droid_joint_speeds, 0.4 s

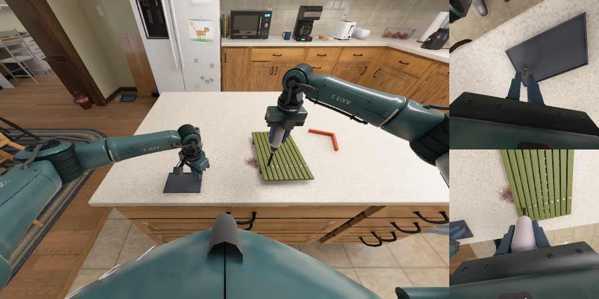R joints 85 38 -81 89 -95 96 48, 515 -187 196, 2 0 -100, 4 -100 0, 33. L joints 71 29 -90 90 -107 80 -155, 472 113 36, 0 0 -100, 60 80 0, 14. Torso joints 376. Base. Head 0 45. Camera 111 0 546, 71 0 -71, 0 -100 0

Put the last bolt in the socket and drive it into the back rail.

[0.00, 0.00, 0.00, 0.00, 0.00, 0.00, 0.00, 1.00, 0.00, 0.00, 0.00, 0.00, 0.00, 0.00, 0.00, 0.87, 0.000, 0.000, 0.000, 0.000, 0.00, 0.00]
